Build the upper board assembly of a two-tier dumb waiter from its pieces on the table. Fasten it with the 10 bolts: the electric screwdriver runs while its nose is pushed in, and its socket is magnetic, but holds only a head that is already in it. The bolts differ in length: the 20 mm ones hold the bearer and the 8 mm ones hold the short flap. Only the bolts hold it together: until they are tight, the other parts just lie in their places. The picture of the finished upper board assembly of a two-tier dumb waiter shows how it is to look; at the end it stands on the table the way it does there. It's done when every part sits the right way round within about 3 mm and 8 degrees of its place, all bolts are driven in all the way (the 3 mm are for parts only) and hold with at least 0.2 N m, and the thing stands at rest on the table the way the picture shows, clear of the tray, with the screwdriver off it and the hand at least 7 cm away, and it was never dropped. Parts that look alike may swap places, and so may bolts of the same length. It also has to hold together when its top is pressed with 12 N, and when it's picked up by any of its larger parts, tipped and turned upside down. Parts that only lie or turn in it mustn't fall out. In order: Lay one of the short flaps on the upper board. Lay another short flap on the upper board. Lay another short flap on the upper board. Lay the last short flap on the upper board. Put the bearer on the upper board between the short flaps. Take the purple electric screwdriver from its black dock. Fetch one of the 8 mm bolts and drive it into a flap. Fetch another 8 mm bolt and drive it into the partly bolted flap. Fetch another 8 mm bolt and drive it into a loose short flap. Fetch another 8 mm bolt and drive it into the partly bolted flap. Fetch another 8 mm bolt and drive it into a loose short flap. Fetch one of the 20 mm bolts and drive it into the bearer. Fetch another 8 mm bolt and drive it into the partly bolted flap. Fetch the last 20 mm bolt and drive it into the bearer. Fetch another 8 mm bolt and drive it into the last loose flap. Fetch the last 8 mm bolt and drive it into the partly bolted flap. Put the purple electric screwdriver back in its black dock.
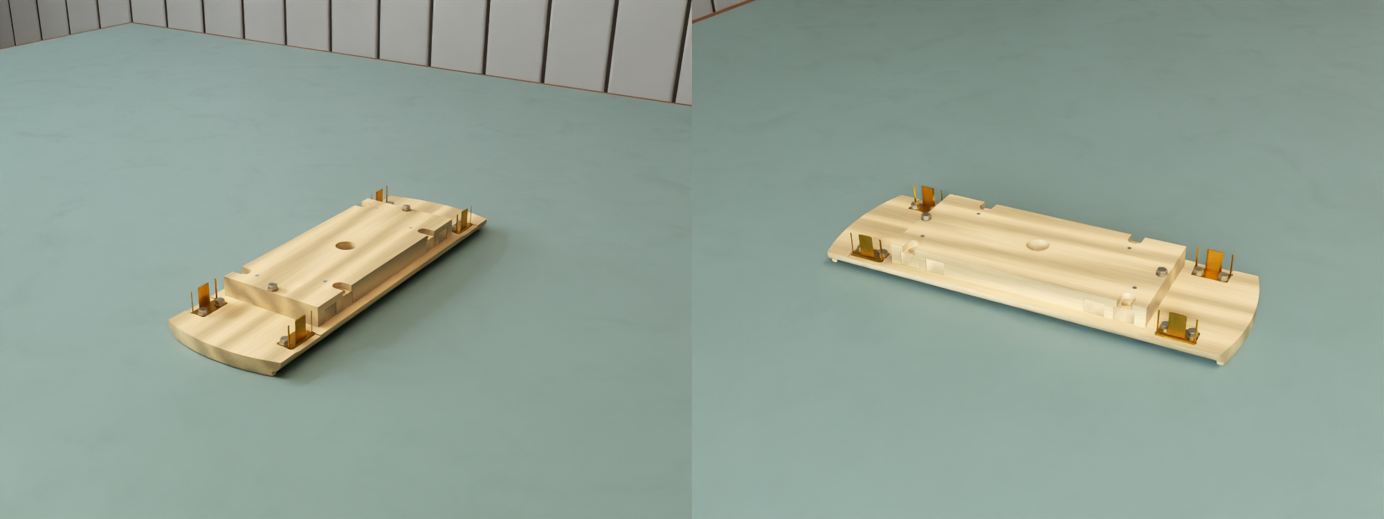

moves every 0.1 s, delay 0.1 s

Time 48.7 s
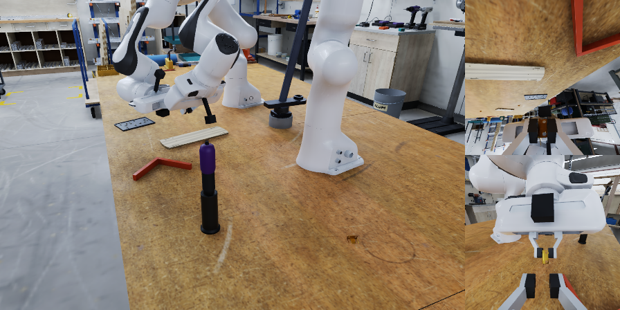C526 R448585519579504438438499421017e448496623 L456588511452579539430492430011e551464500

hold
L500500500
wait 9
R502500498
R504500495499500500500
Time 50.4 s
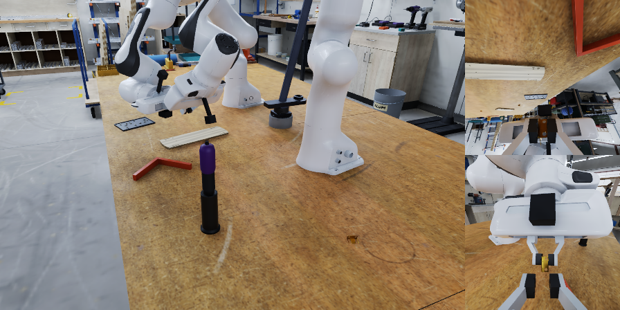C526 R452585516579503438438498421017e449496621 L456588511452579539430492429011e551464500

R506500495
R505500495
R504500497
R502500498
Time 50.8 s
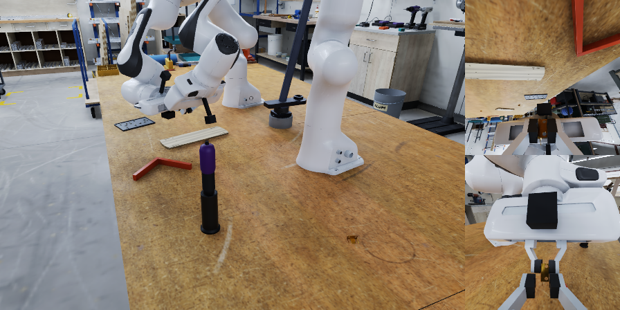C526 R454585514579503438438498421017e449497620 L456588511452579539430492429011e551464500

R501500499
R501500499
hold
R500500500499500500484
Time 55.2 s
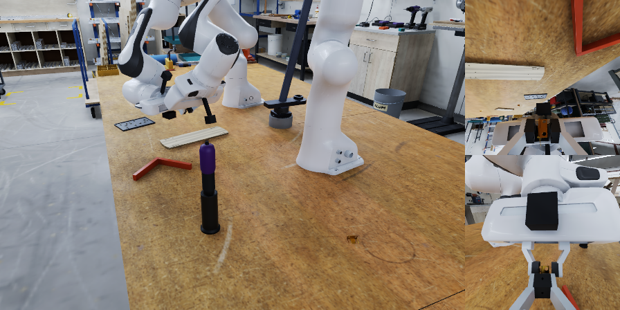C526 R454585513578503438438497422000e449496620 L456588511452579538430492429025e551464500

hold
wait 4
L501499499
R499500501 L502498498
R496500503 L504495496
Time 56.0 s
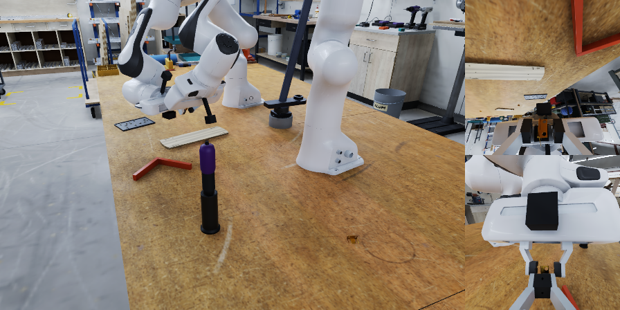C526 R454585513578503438438497422000e449496620 L456587510452579538430492429025e552464500

R494500506500500501500 L506492495
R495503511500498505500 L507488491500499500500
R500508517501496510500 L508487486501497500500
R507514524502493517500 L507487479502494501500
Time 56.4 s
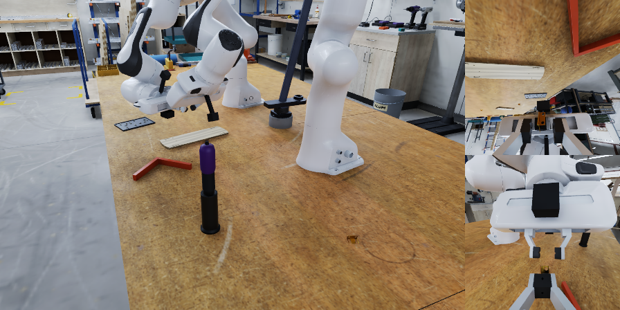C526 R452586517579507439440494421000e450494622 L459584507452579538431492428025e560463499

R514520530503489524500 L505488472502491501510
R518523537503484528500 L504488463503487501500
R520523541504481529500 L504487456504484501500
R520524545504478529500 L506486452504482501500
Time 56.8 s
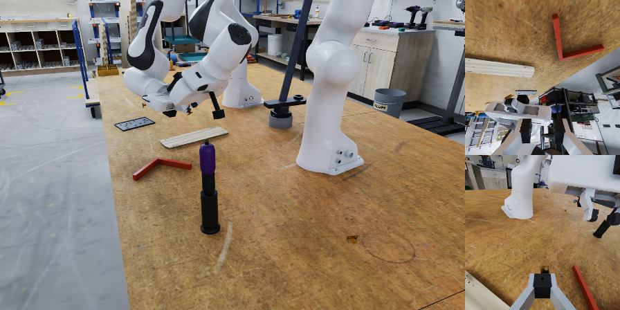C526 R459594531581538455460479411000e459485624 L461578493445576533443494418035e567463498

R521525548505474528500 L509486451505481502500
R520525548507471525500 L511487452506482502500
R520523545508470521500 L511488453506484502500
R519523544509469518500 L513488454506484501500
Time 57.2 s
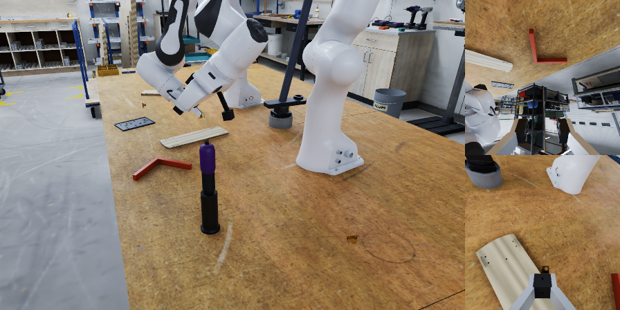C526 R467605551571569489505479402000e470479626 L465572472435573523467501406035e575463497

R516524543509469515500 L517488455507484501500
R512523537509473511500 L520488456508483501500
R510522529508478507500 L522489457509483500500
R507519518506485505500 L524492460509485499500
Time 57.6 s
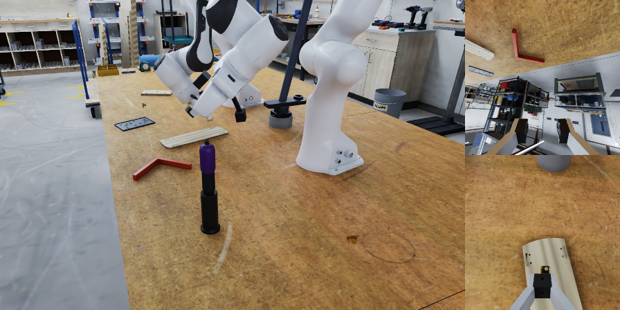C526 R473614568554580524547495412000e473479622 L472567453430570515491512401035e582464498

R504516509503493503500 L526499463509486499500
R501512504501497501500 L529507465509485498500
R500508502 L532514465510485497500
R501504500 L533516465510485497500
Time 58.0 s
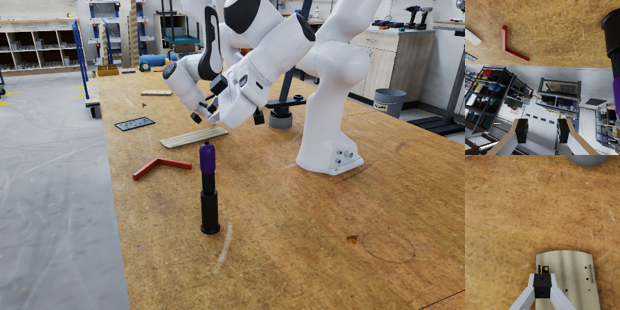C526 R474621572549581533556500417000e473482619 L484568437429570510513527404035e582465498

L532516468510486496500
R500500500 L533517471510487494500
L534521473510486493500
L536524474510485492500
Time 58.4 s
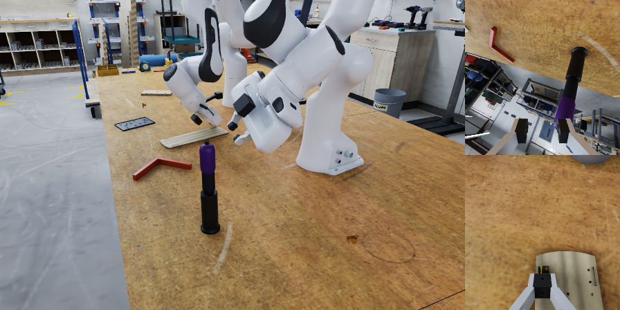C526 R475621572549581533556500417000e473482619 L498576423433574507535539415035e577464495

L537526476510485491500
L537525478510486491500
L537524480509486490500
L538524481508486489500
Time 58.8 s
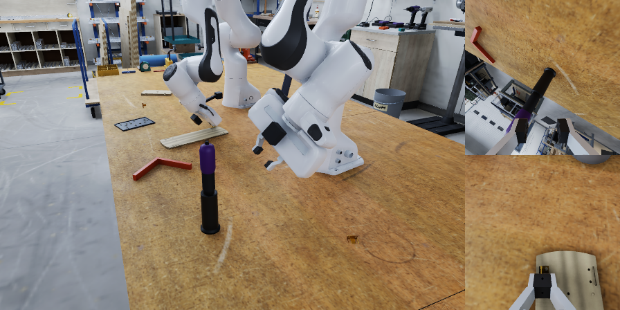C526 R475621572549581533556500417000e473482619 L514586412441581505557546432035e569463487

L541525483508485487500
L543526485508484486500
L543527487507484485500
L541527490505484485500
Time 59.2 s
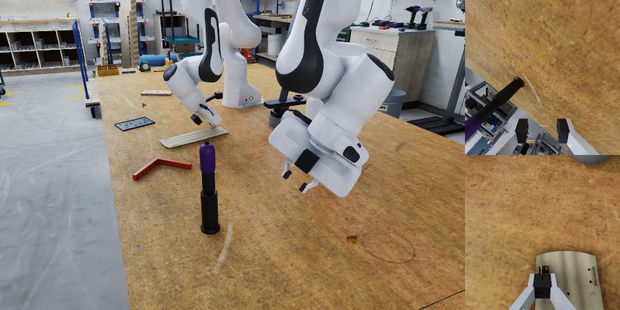C526 R475621572549581533556500417000e473482619 L532597405457590504579540453035e562465479

L541525492504484484500
L541524494503484483500
L543526496502483482500
L539524498501484483500
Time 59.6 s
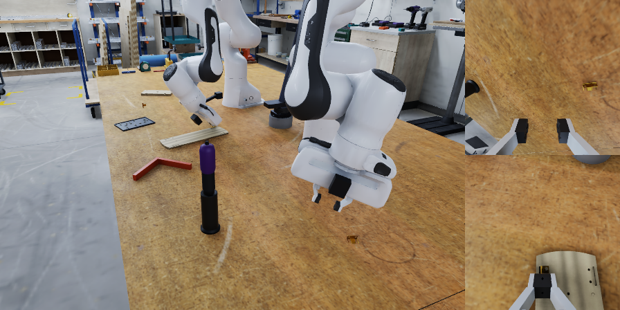C526 R475621572549581533556500417000e473482619 L550608402479598502595521477035e554469469

L533519498500487486500
L523513498499491489500
L515509500499494492500
L507505500500497496500
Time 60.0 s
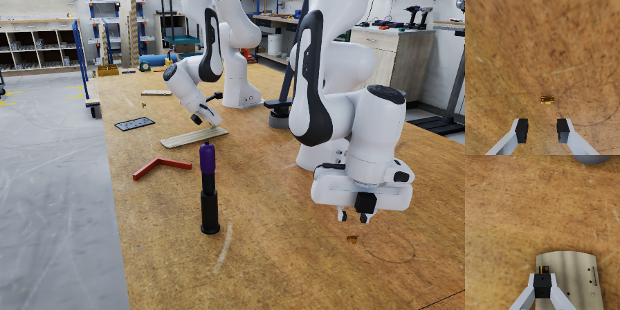C526 R475621572549581533556500417000e473482619 L563616401498600500600502494035e548473462

L503502500500499498500
hold
hold
hold
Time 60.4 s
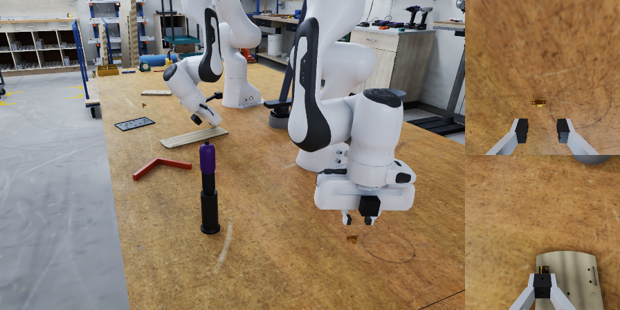C526 R475621572549581533556500417000e473482619 L564617401500600500600500496035e547473462

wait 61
L499502500
R500501500 L499506501500499500500
R499502501500501500500 L498511501
R499503502 L496516502500499500500
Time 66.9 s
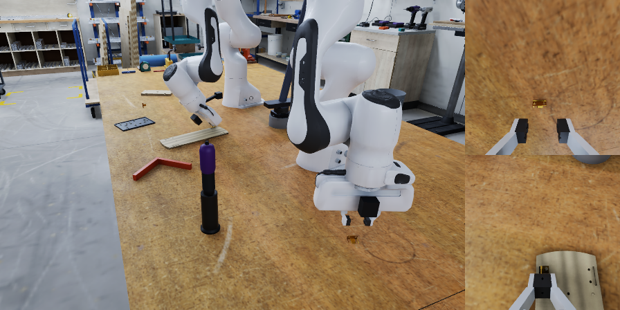C526 R475622572549581533556500417000e472482619 L564619401500600500600500497035e546475460

R499503501 L496517503500499500500
R499502500501500500500 L498514502
L499510501
R499502500 L500508500
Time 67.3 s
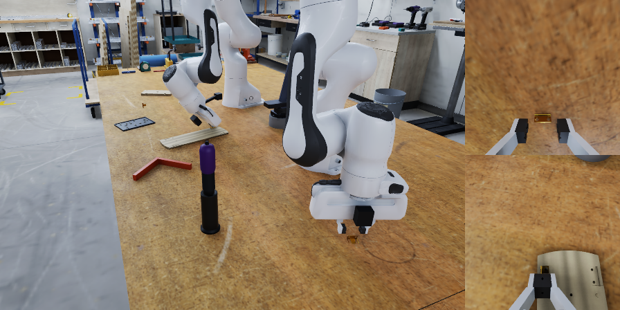C526 R474622572549580534556501417000e472482618 L563625402500600500600500498035e544479454

L500506500
L500504500
R498502500 L500502500
hold
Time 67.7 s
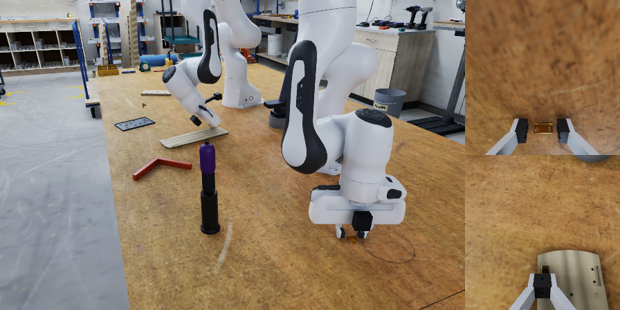C526 R474622572549580534556501417000e472483618 L562627402500600500600500498035e543480452

hold
L500501500
L500501500500500500465
R498503501
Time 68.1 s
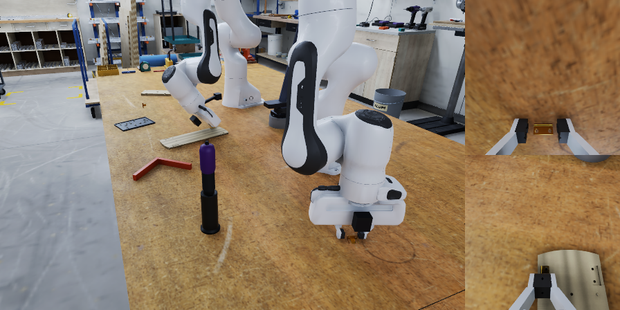C526 R474622572549580534556501417000e472483618 L562628402500600500600500498035e543480452

hold
hold
hold
hold
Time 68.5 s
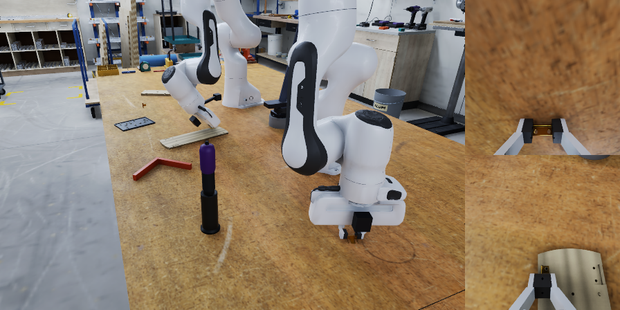C526 R473623572549580533556501417000e471483618 L562628402500600500600500498023e543480452

hold
R501501500
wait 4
L500499500
L500497501
L500493501
L500488500
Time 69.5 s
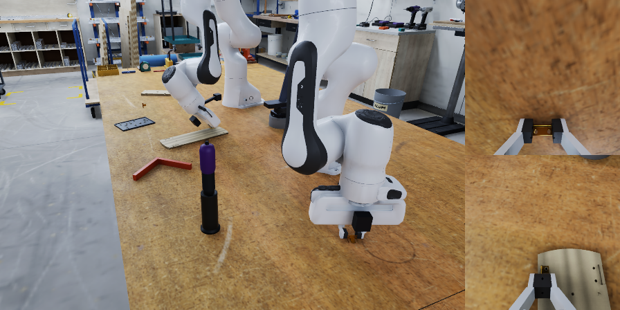C526 R473623572549580534556501417000e472483618 L563627402500600500600500498023e544479453

L500485499
L500486500
L500489500
hold
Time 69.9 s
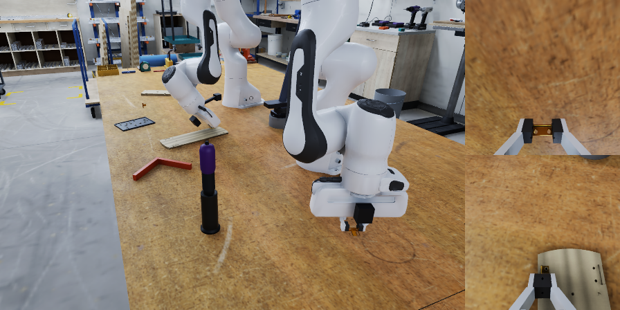C526 R473623572549580534556501417000e472483618 L563621402500600500600500498023e545475459

hold
hold
hold
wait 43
R501501500500500500514 L499498501
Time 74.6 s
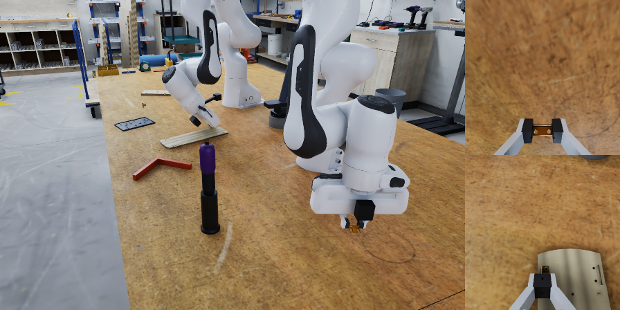C526 R473623572549580533556501417000e472483618 L563620402500600500600500498023e545475459

R501501500500500500512 L497496502500501501500
L491495504501504502500
L484494508502507503500
L474492513503511505500
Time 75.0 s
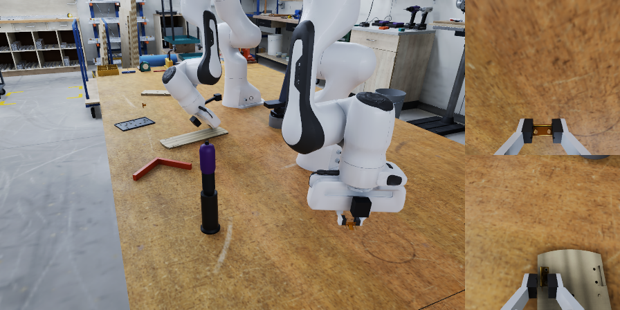C526 R474623572549580534556501417012e471483618 L559618404498600501600502492023e547473462

L462490520504516507500
R500499500 L456490524504519508500
R500497499 L458491526504519509500
R499495499 L461491528504519510500
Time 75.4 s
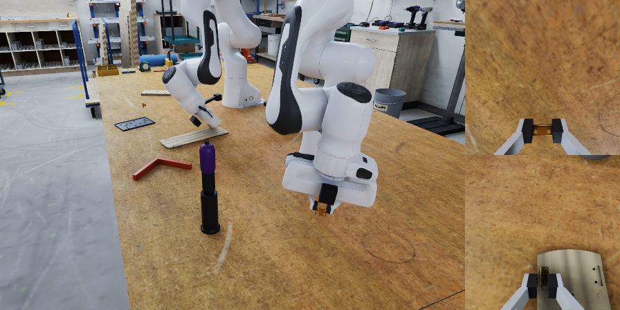C526 R474623572549580534556501417012e472483618 L542614414488599508593514467023e551468471

R499493500 L461489530503521511500
R499490498499500500500 L460488531503521512500
R498486493497500500500 L461488531503520513500
R494481485494499499500 L461488531501521513500
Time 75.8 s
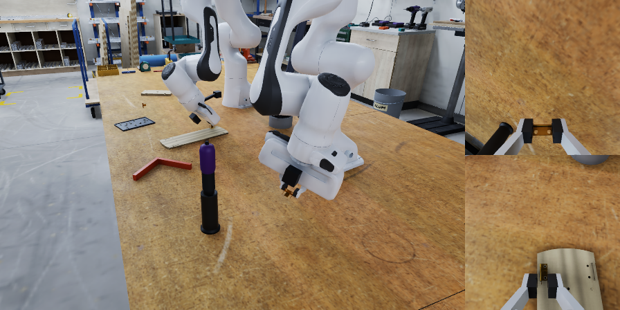C526 R473618571549581532556499417012e473480621 L525609427476595518575530442023e556465479

R489477476490499499500 L461487533500522514500
R484474467486499500504 L461488534500522515500
R482472460483498500500 L463490533500521516500
R481470456481498500500 L464491533499520516500
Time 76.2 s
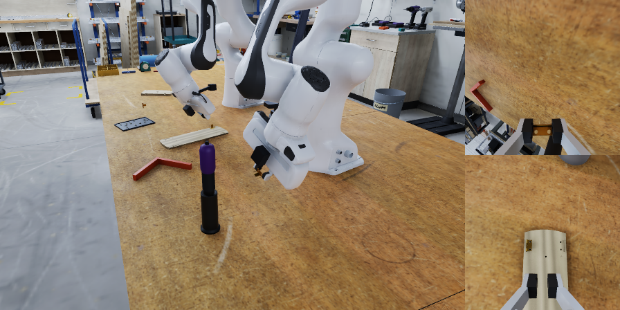C526 R467608557549586517558483420016e474477625 L509605442463589528544543421023e559464485

R480469453480498500500 L463489533498520517500
R480469453480498500500 L463488533497519517500
R483471455481498501500 L465488531497517517500
R484472457481499501500 L466489532497516517500
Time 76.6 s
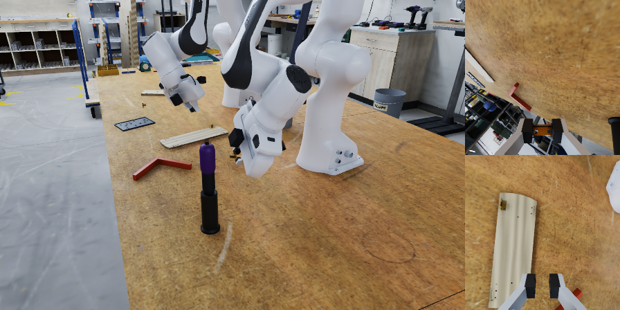C526 R459594537547588493561462431016e474476627 L493600456452580536509546411023e559463488

R484472458481499501500 L466489533496516517500
R484473461482499502500 L466489535495515516500
R486476465484499502500 L467489535495514516500
R490483473488499502500 L469490536495513516500
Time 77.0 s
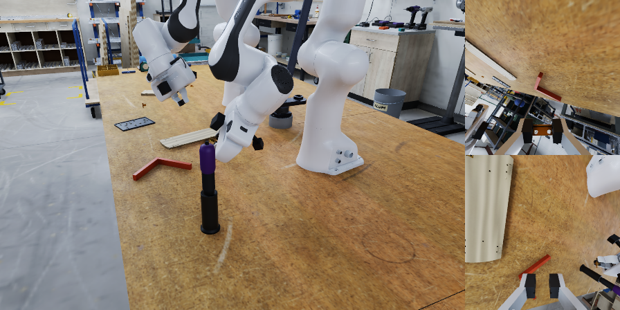C526 R452583520546584472564447444016e472477626 L479595472443570543478537410023e558463491

R493490483492500501500 L469491538495512516500
R497494491495500500500 L470493540495511516500
L472495540495511515500
L474495540495510515500
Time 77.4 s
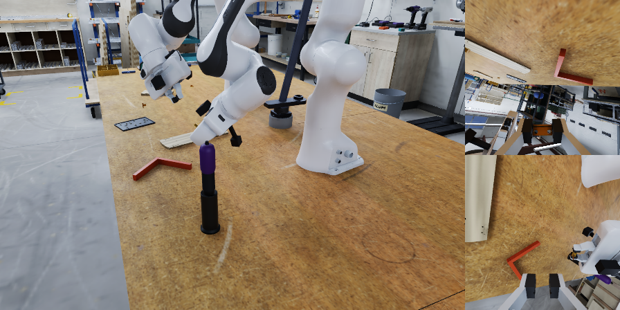C526 R450579516545582466565443449016e471478626 L466592489436560549455522414023e554464493

L475496543495509515500
R500500500 L478496542495508514500
L483496536495507512500
L487495527496505509500
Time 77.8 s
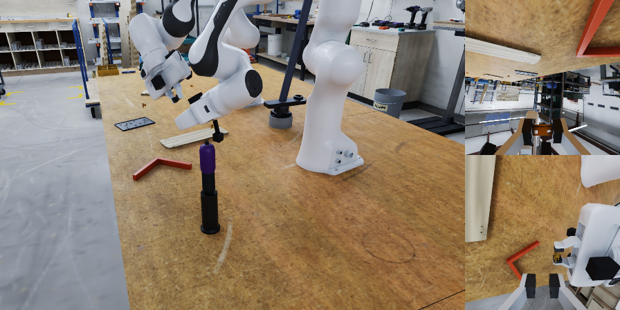C526 R450579516545582465565443449016e471478626 L457590506431550553441505419023e548465496

L491497518498503506500
L496498510499502504500
L499499504
hold
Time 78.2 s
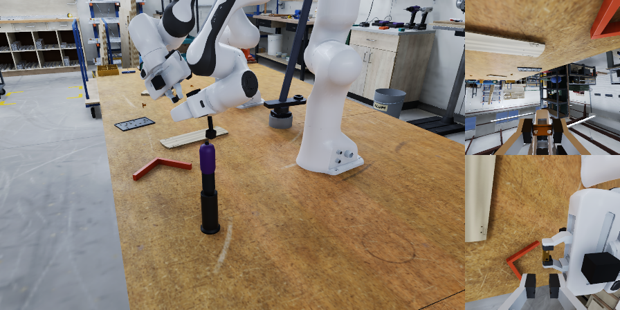C526 R450579516545582465565443449016e471478626 L455589512430547554439499421023e547465497

hold
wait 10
R501501499
R503504498
R505506497499500500500
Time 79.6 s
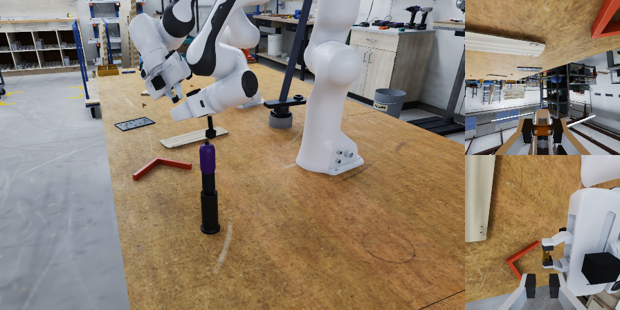C526 R450580515545582465565443449016e471478625 L455589512430547554439499421023e547465496

R506508496
R506509496
R505509496
R504507496
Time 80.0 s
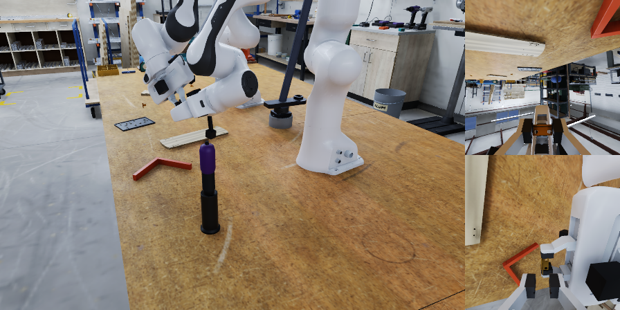C526 R453584514545582465565443450016e470480624 L455589512430547554439499421023e547465496

R503505497
R503504498
R502503499
R502502499
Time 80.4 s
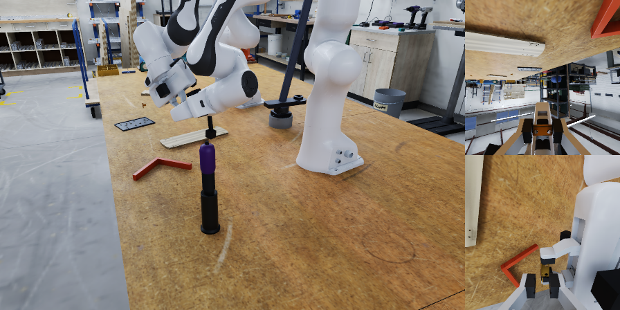C526 R454586513545582465565443450016e470481622 L455589512430547554439499421023e547465496

R501502499
hold
hold
R500499500500500500484
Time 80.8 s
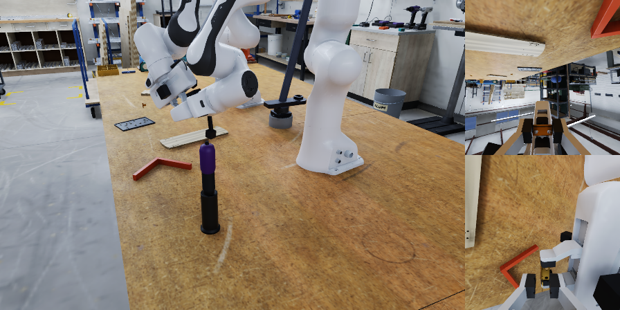C526 R454586512545582465565443450016e469481622 L455589512430547554439499421023e547465496

hold
R500500500
hold
hold
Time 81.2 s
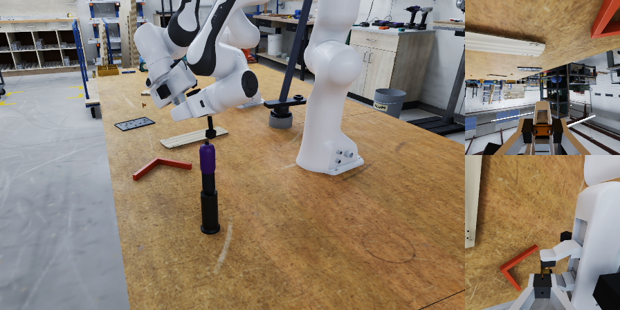C526 R454586512545582465565443450000e469481622 L455589512430547554439499421023e547465496

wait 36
L500500500500500500515
L500500500500500500514
hold
hold
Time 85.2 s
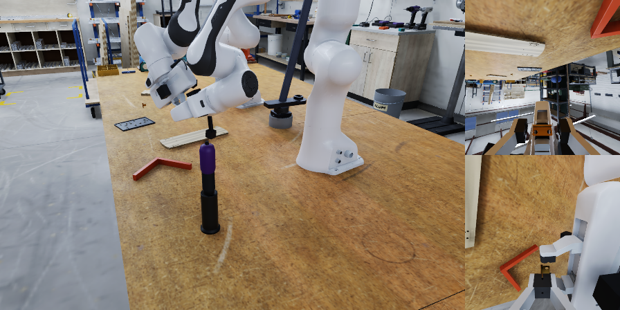C526 R454586512545582465565443450000e469481622 L455589512430547554439499421037e547465496

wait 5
R499499500 L501499499
R498497501 L503497497
R497494503499500500500 L507494493
R496494504499498501500 L511493490
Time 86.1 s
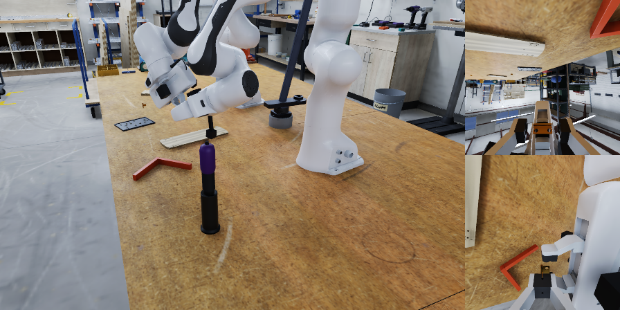C526 R454585513545582465565443450000e470480623 L456588511430547554439499421037e550464496

R496497504497493505500 L513491485
R495502505495487508500 L515491479
R495507506493479512500 L516491470
R494513507492473516500 L516493463
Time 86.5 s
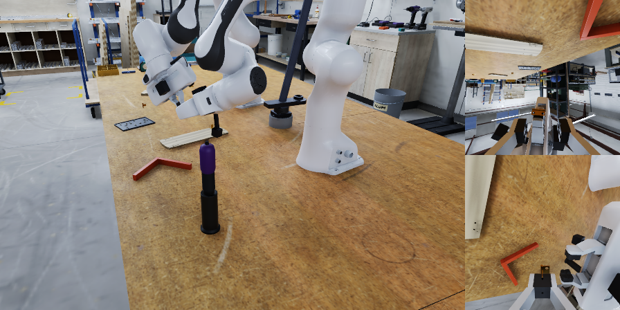C526 R451585515542585467579448468000e470480624 L463584501430547554439499421037e559463496

R495515506491470517500e500503496 L516497457
R495516506491468517500 L517502457
R496516506491467517500 L517504461
R496516506492466516500 L515504469
